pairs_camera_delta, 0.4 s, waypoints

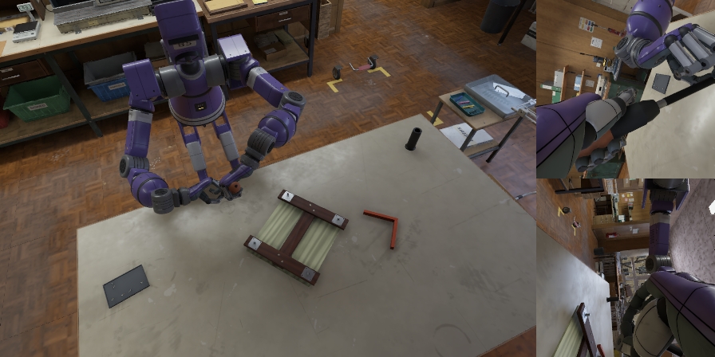R -159 66 1152, 84 43 34, 36 -90 25, 0, tips 18 40 106, 19 52 108, 6 44 65, -10 42 57. L -109 87 1003, 8 97 21, 96 -13 24, 0, tips 65 -96 79, 21 -30 73, 6 -26 66, -11 -26 62. Base. Camera 1119, -5 -61 -79

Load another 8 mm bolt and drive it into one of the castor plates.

R: position x=+0 y=+0 z=-3 rotation rx=-2.5 ry=+2.0 rz=+7.4 thumb thumb_x=+0 thumb_y=+3 thumb_z=-1 index index_x=+1 index_y=-3 index_z=-2 middle middle_x=+0 middle_y=+0 middle_z=+0 ring ring_x=+0 ring_y=+0 ring_z=+0 | L: position x=+6 y=-3 z=+2 rotation rx=+2.8 ry=-1.4 rz=-8.0 thumb thumb_x=-1 thumb_y=-1 thumb_z=+1 index index_x=+0 index_y=-1 index_z=-4 middle middle_x=-1 middle_y=-4 middle_z=-5 ring ring_x=+0 ring_y=-4 ring_z=-4 | base forward=+0 left=+0 turn_left=+0.0
